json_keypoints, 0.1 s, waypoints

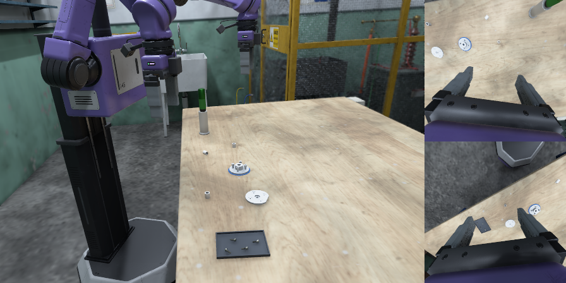R 403 -334 283, 0 0 -100, -1 100 0, 94. L 549 62 308, 0 1 -100, 0 100 1, 94. Camera 683 -969 469, -24 89 -38, 97 24 -5
{"right": {"points": [402.9, -334.4, 402.8, 403.1, -391.0, 282.6, 402.4, -277.0, 283.0]}, "left": {"points": [549.2, 61.8, 428.5, 549.1, 119.4, 308.8, 549.0, 5.4, 308.2]}}

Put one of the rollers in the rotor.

{"right": {"points": [410.4, -333.2, 379.3, 410.0, -392.3, 260.3, 393.2, -279.6, 259.0]}, "left": {"points": [549.5, 61.0, 428.4, 549.5, 118.8, 308.8, 548.8, 4.8, 308.0]}}
